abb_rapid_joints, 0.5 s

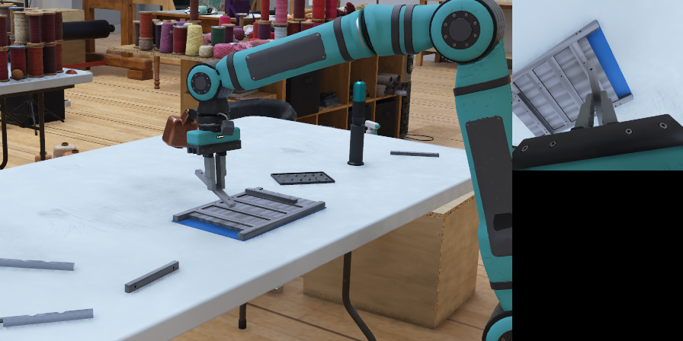R joints -8 11 99 2 74 27, 726 101 85, -9 2 -100, 33 95 -1, 13. Base. Camera -322 1526 572, 54 -81 -25, -83 -56 2
MoveAbsJ [-8.1,10.8,99.2,1.9,74.1,26.5], vmax, fine, tool0;
g_MoveTo 13.4;
Set_base [0.0,0.0,0.0];

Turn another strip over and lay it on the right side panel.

MoveAbsJ [-2.4,17.0,96.6,2.6,90.1,5.2], vmax, fine, tool0;
g_MoveTo 0.1;
Set_base [0.0,-0.1,0.0];
